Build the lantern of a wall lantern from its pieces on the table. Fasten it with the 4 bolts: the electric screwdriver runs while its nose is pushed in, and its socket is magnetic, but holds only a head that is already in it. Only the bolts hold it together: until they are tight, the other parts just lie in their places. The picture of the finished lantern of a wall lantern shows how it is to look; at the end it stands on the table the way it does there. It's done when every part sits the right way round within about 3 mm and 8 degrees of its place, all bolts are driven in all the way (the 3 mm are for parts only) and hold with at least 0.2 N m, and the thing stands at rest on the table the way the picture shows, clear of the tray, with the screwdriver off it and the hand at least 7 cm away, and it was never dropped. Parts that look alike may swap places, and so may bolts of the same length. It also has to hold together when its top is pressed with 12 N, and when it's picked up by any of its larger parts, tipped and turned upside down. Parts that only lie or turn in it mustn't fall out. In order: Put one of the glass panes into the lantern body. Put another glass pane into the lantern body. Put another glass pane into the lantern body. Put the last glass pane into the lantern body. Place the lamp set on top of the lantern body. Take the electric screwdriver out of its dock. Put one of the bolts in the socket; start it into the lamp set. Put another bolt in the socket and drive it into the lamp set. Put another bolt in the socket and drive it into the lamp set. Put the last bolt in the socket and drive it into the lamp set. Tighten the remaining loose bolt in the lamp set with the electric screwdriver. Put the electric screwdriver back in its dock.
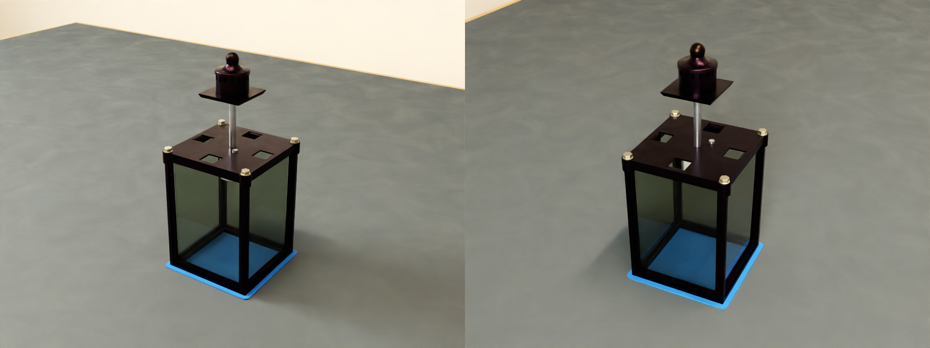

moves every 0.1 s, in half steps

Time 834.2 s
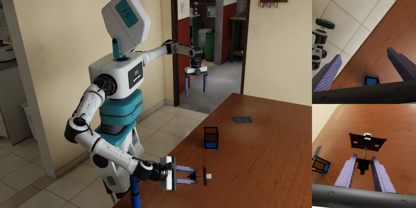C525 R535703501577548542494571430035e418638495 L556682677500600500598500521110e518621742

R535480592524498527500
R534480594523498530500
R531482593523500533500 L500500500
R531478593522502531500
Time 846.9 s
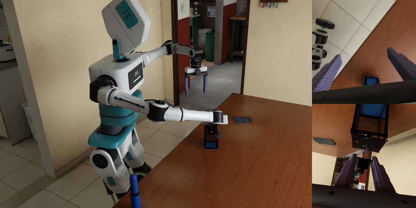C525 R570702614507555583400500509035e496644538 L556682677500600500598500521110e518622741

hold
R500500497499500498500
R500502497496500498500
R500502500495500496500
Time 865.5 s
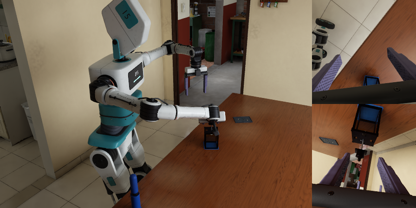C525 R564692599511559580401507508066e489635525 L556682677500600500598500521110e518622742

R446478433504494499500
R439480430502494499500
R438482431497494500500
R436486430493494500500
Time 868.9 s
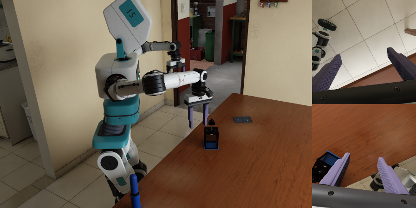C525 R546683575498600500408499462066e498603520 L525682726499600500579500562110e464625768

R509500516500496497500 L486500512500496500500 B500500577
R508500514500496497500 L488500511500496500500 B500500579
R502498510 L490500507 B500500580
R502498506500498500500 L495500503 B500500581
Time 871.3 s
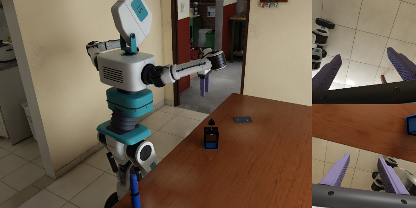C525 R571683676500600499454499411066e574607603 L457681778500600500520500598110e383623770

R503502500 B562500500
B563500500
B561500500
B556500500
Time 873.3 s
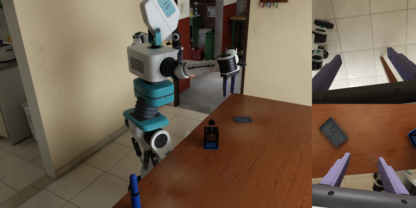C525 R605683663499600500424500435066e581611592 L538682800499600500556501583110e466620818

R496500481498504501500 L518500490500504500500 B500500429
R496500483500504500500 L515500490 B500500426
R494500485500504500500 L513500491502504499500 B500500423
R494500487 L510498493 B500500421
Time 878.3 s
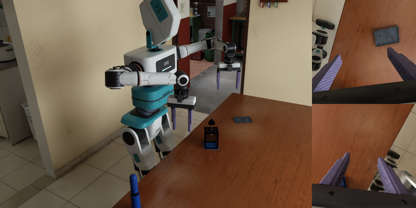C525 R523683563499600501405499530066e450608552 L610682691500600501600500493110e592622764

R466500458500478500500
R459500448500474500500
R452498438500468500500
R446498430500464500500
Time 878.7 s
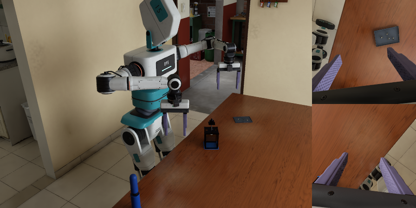C525 R514683550500600501400500508076e440613552 L610682691500600501600500493110e592622764

R441498426500462500500
R440500425498460501500
R440500425498460501500
R439502426498460501500
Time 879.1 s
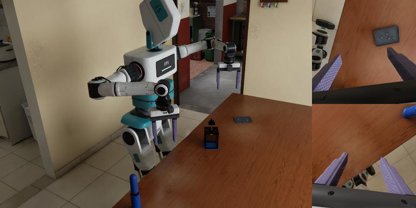C525 R501682533500600501402500479076e430619554 L610682691500600501600500493110e592622764

R437502424498460501500
R436500423498462501500
R441500422498462501500e485504506
R442500421498460501500
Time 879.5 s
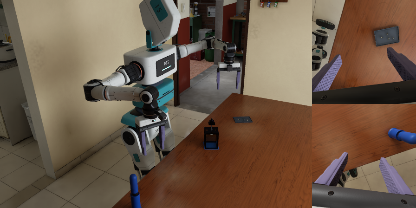C525 R487682516500600501413500451076e424622556 L610682691500600501600500493110e592622764

R444500420498460501500
R443498422498460501500
R443496425498460501500
R446498430497462500500
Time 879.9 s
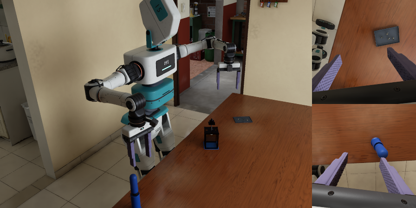C525 R474682499500600501431501427076e425622555 L610682691500600501600500493110e592621764

R455502439497468500500
R465508449498474501500
R479518470498486501500
R493526490498494501500
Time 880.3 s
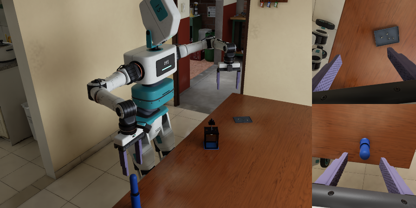C525 R468685490500600501444500417076e429621554 L610682691500600501600500493110e592621764

R499518498
R501506502
hold
hold
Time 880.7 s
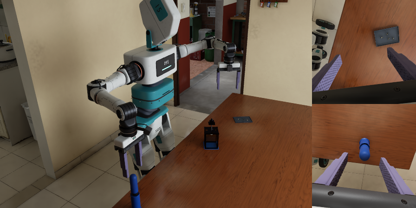C525 R468687490500600500444500417076e428622554 L610682691500600501600500493110e592621764

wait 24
R500502500500500500484
R499514498
R498530497
R498544497
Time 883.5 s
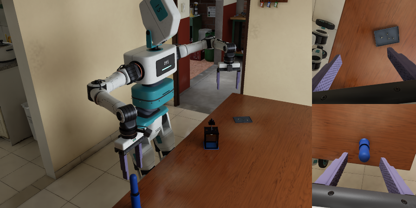C525 R468690490499600500444500417076e428623554 L610682691500600501600500493110e592621764

R498552497
R499558498
R500562500
R500554500
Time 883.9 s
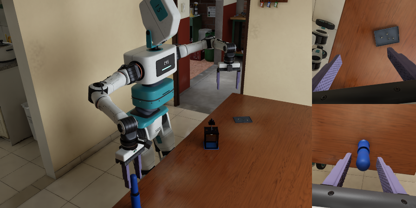C525 R467703490499600500444500417060e429625554 L610682691500600501600500493110e592621764

R500544500
R500534500
R500528500
R500516500
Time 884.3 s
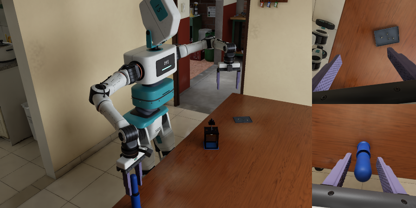C525 R467711490499600500444500417060e431627553 L610682691500600501600500493110e592621764

hold
R500500500
R500500500500500500460
R500500500500502500460
R500500500500500500460
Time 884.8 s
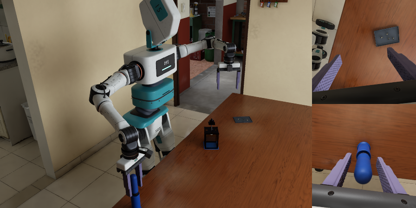C525 R467712490500600500443500418057e431627553 L610682691500600501600500493110e592621764

hold
R500500500500500500460
R499500498500502500490
R499500498500500500490
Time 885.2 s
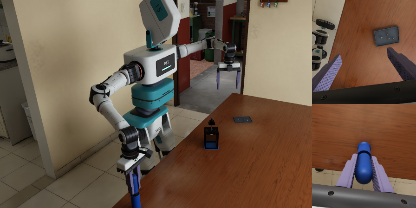C525 R468711490500600501444500417032e431627553 L610682691500600501600500493110e592621764

R499500498500500500490
hold
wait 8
R499498498
R498490497
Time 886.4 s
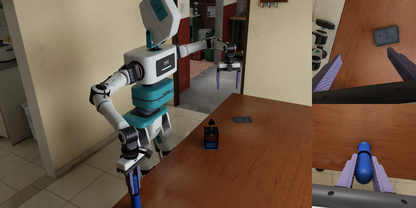C525 R468711490500600501444501417032e431627553 L610682691500600501600500493110e592621764

R498480497
R500474500
R501468502
R501456502
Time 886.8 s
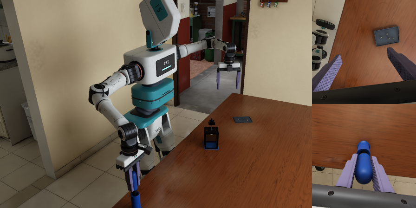C525 R467706490500600500444500417032e429626554 L610682691500600501600500493110e592621764

R504444502
R501434502
R501430502
R501430502500500500500
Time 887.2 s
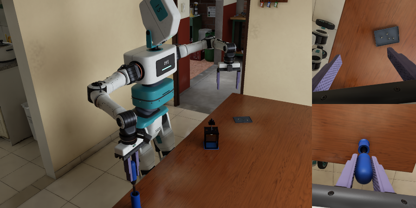C525 R467693490500600500444500417032e428624554 L610682691500600501600500493110e592621764

R500438500
R500454500
R500470497
R502484499
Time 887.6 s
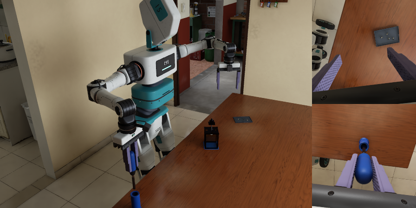C525 R467682490500600500444500417032e429622554 L610682691500600501600500493110e592621764

Re500492500
hold
hold
hold
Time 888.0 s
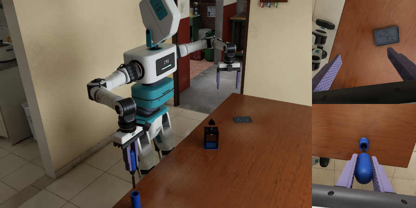C525 R468682490500600500444500417032e429621554 L610682691500600501600500493110e592621764

R500498500
hold
hold
hold
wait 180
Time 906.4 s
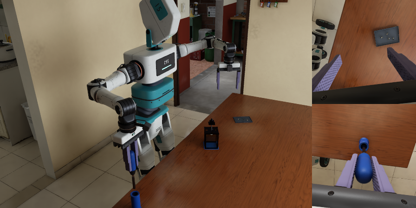C525 R468682490500600500444500417032e429621554 L610682691500600501600500493110e592621764

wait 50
L500500500500500500460
R505498511 L507510500500492500460
R516496526500498500500 L516526499500482500460
R527492542500494500500 L524546496500470500500
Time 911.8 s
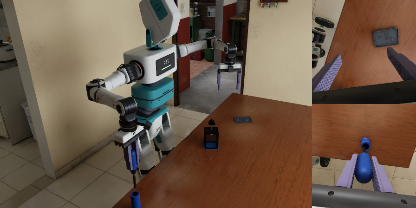C525 R469682492500600500444500417032e427622555 L611684691500600501600500499110e592621763

R532492556500494500500 L531560493500460500500
R540492567500494500500 L538574491499452498460
R549492578502492499500 L542584490499446498460
R553492583502492499500 L549590493499442498460
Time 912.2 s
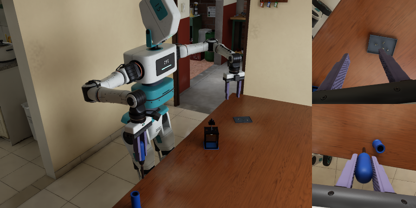C525 R478680507500600499449499414032e422624557 L619700689499600501594500535070e594626759

R551492587503492500500 L551590493499440498460e512524472
R549492585503492500500 L550586492499442498463
R551494584502492499500 L546580492499446498479
R549494585502492499500 L536570492499454498500
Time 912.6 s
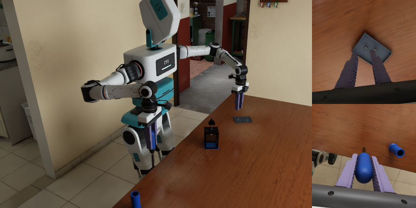C525 R489679525499600499454499411032e422624557 L630719688499600501570500571030e597632751

R549490585502492499500 L527558493499466498500
R551488584503492500500 L517546496499482498500
R553488583503492500500e532478487 L506538498499494498500
R554490584502490499500 L500524500
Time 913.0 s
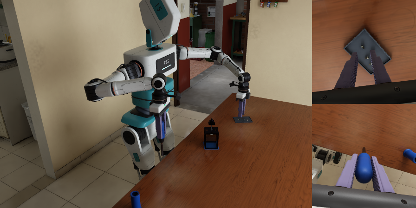C525 R500677544499600500460499408032e427621555 L633730687499600500557500582030e598637747

R552492585502490499500 L500510500
R552494585502492499500e550474487
R554492584500492500500
R553488583500492500500
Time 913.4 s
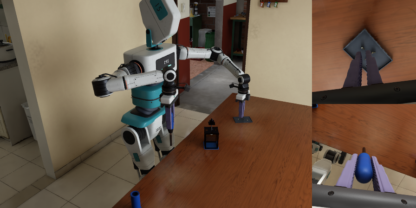C525 R511676563499600499466499406032e438615552 L633732687499600500557500582010e598638747

R549488585502492499500
R549490585502492499500e571468497
R551492584502492499500
R556492583502492499500
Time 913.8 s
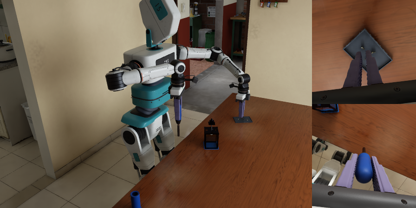C525 R523674581499600499472499404032e454609551 L633732687499600500557500582010e598638747

R556494583502492499500e590468513
R555494586502492499500
R555492586500492500500
R552492585500492500500
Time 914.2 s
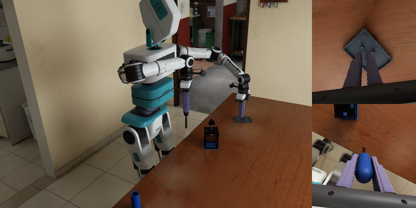C525 R534673600499600499478499402032e476602555 L633732687499600500557500582010e598638747

R553490583500490497500
R550490582500490497500e578478546
R550490582502492499500
R550488582502492499500
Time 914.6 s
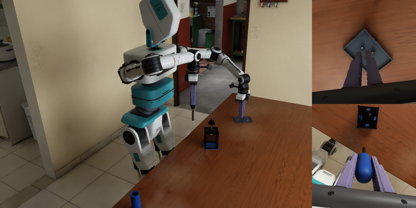C525 R546671619499600499485499401032e494598566 L633732687499600500557500582010e598638747

R549488581502492499500
R542492571500494500500
R535492561500494500500
R525502543
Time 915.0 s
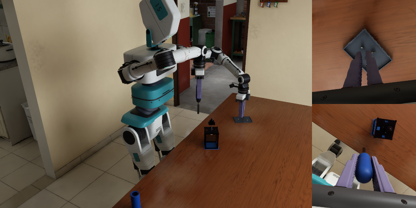C525 R555669634498600499490499401032e508596578 L634732687499600500557500582010e598638747

R514516524500498497500
R506518508
hold
hold
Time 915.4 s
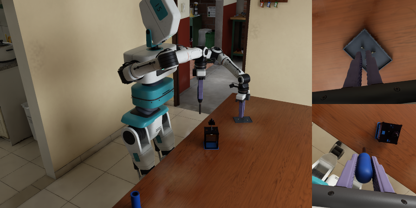C525 R557672638500600499491499400032e511598580 L633732687499600500557500582010e598638747

hold
hold
hold
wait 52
L498500501500492500500
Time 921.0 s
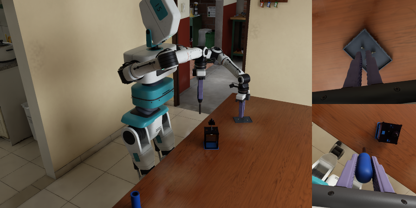C525 R557672638500600499491499400032e511598580 L633732687499600500557500582010e598638747

L496502501500482500500
L494506502500470500500e501496502
Re498496501 L493506505500460500500
L492506506500456500500
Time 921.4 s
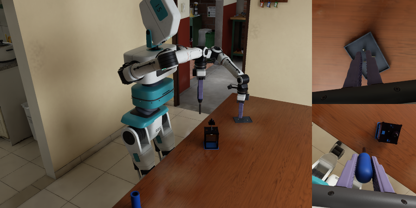C525 R557672637500600499491499400032e510598580 L632733687499600500534500594010e598637747

L491506504500454500500
L491508504500460500500
L494506502500470500500
L496508501500480500500
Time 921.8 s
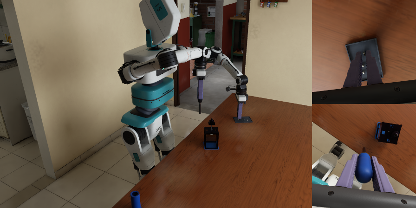C525 R557672638500600499491499400032e511597580 L630734688499600500508500600010e598638748

L496510501500490500500
L498514501500496500500
L500514500498498501497
L502510499
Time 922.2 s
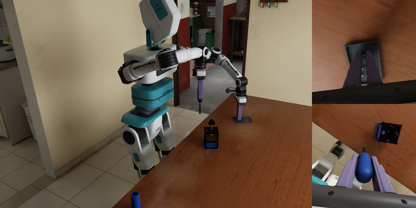C525 R557672638500600499491499400032e511597580 L630737688499600499504501600010e598639748

L500504500500502500500
hold
L500500500500500500497
hold
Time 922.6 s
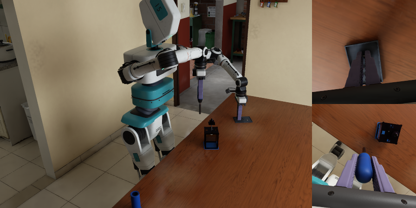C525 R557672638500600499491499400032e511597580 L630737688499600499504501600006e598639748

hold
L496500501
L488500501500500500505
L488502501
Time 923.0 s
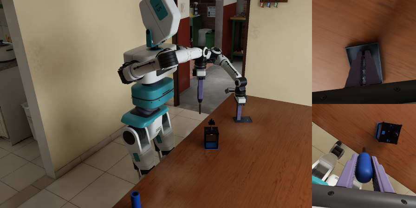C525 R557672638500600499491499400032e511597580 L629737688499600499504501600008e598639748

hold
L497500500
hold
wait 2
L504500499
